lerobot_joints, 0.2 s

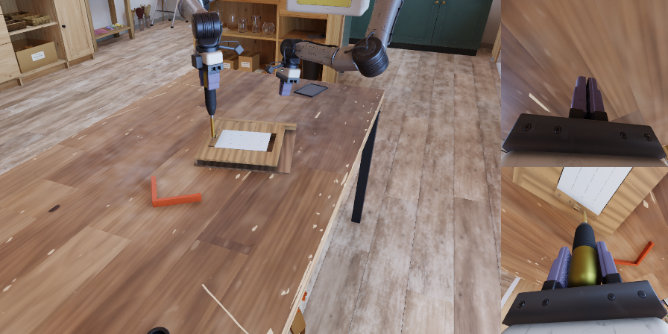R joints 75 31 -82 72 -102 86 75, 633 -215 233, -1 1 -100, 57 82 1, 36. L joints 53 3 -108 113 39 -86 74, 229 -95 82, 12 -11 -99, -68 -73 0, 2. Torso joints 419. Base. Camera 1707 355 650, -80 -32 -51, -37 93 0
{"right_j1.pos": 74.8, "right_j2.pos": 31.3, "right_j3.pos": -81.6, "right_j4.pos": 71.9, "right_j5.pos": -101.8, "right_j6.pos": 86.5, "right_j7.pos": 75.0, "right_grip.pos": 38, "left_j1.pos": 52.6, "left_j2.pos": 3.2, "left_j3.pos": -108.3, "left_j4.pos": 112.8, "left_j5.pos": 39.1, "left_j6.pos": -86.3, "left_j7.pos": 74.1, "left_grip.pos": 2, "t1.pos": 419.5, "forward.pos": 0.0, "left.pos": 0.0, "turn_left.pos": 0.0}

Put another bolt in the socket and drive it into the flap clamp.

{"right_j1.pos": 74.8, "right_j2.pos": 31.3, "right_j3.pos": -81.7, "right_j4.pos": 72.5, "right_j5.pos": -102.0, "right_j6.pos": 86.5, "right_j7.pos": 75.6, "right_grip.pos": 0, "left_j1.pos": 52.6, "left_j2.pos": 3.2, "left_j3.pos": -108.3, "left_j4.pos": 112.8, "left_j5.pos": 39.1, "left_j6.pos": -86.3, "left_j7.pos": 74.0, "left_grip.pos": 5, "t1.pos": 419.5, "forward.pos": 0.0, "left.pos": 0.0, "turn_left.pos": 0.0}
